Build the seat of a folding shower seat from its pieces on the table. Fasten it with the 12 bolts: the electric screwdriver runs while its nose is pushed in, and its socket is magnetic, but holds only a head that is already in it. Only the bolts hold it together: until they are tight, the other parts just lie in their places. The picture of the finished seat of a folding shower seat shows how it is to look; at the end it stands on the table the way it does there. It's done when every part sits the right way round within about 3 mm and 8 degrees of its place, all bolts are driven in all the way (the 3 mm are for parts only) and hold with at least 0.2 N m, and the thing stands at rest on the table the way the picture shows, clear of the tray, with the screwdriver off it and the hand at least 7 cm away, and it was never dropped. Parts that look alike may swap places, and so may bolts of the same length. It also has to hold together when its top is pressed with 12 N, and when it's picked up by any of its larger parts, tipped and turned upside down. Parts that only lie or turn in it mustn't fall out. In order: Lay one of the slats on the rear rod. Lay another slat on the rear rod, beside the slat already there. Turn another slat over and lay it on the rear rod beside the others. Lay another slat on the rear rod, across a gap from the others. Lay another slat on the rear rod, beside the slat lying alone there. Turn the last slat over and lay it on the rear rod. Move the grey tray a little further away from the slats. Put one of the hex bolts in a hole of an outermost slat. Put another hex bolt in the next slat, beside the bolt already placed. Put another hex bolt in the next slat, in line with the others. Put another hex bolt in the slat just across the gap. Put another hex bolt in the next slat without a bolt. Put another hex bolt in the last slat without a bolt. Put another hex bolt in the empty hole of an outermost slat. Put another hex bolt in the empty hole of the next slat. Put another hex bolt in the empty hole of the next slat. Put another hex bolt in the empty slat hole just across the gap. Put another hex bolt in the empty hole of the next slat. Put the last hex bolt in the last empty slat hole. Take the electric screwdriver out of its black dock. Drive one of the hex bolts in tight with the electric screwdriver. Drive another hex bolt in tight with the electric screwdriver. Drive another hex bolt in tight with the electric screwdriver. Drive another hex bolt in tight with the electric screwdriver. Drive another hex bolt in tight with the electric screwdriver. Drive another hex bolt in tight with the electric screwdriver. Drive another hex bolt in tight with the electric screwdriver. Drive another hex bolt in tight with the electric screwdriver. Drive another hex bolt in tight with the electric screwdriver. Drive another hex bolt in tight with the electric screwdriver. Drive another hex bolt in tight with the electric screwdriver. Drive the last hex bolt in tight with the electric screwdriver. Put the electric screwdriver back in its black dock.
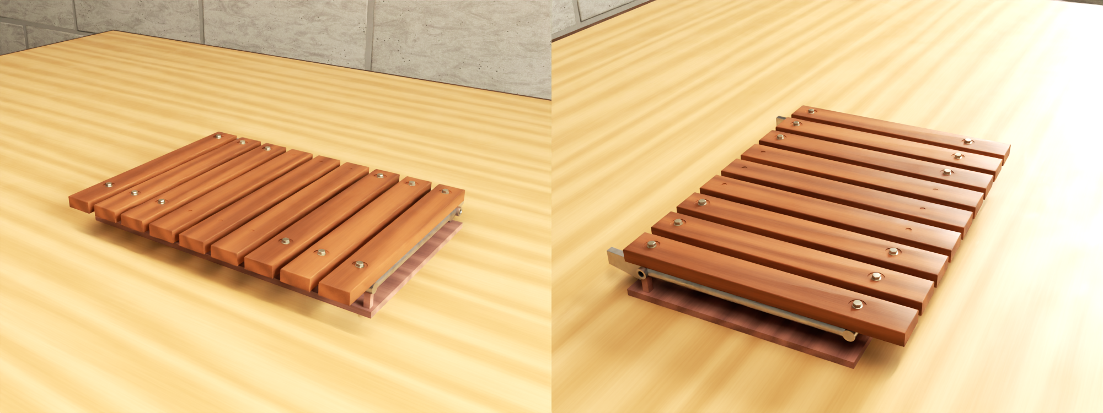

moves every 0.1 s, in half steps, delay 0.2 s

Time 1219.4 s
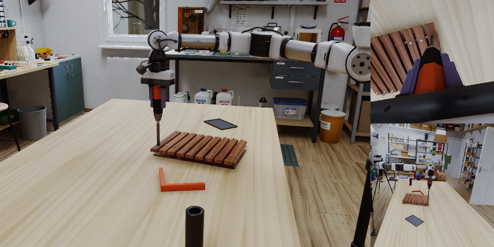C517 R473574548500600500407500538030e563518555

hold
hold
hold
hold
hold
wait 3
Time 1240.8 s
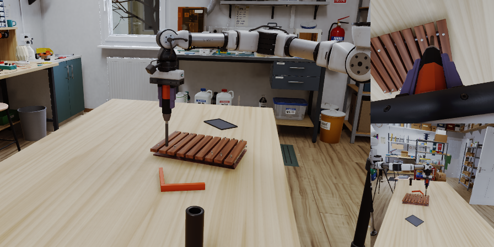C517 R481573544500600500407500538030e570517561

hold
hold
Re502512501
R501506498
R500508500
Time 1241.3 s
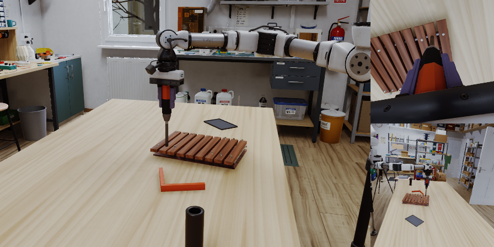C517 R481573544500600500407500538030e570518561

hold
R499508502
hold
hold
R500508500
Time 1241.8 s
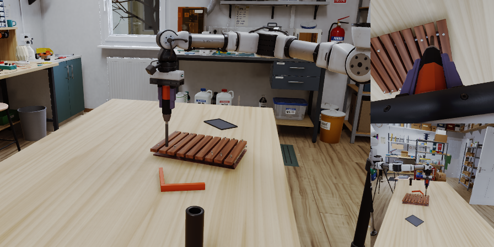C517 R481574544500600500407500538030e570518561

hold
hold
hold
R500508500
hold
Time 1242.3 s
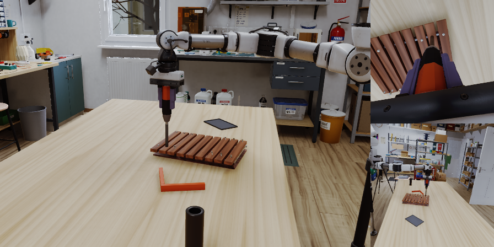C517 R481574544500600500407500538030e570519561

hold
hold
hold
hold
hold
